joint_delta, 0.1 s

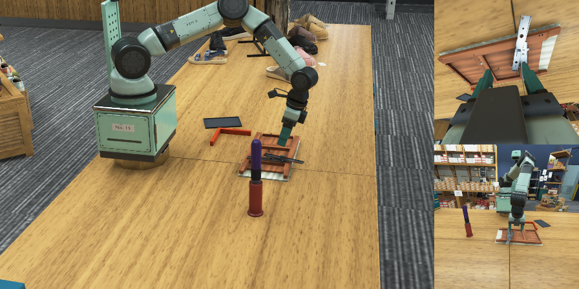R joints -30 64 -33 83 38 61 -12, 496 68 95, -26 2 -96, -7 -100 0, 65. Camera 688 -1697 901, -21 88 -43, 97 23 -1

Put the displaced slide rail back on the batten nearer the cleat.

R499478502588560362498467
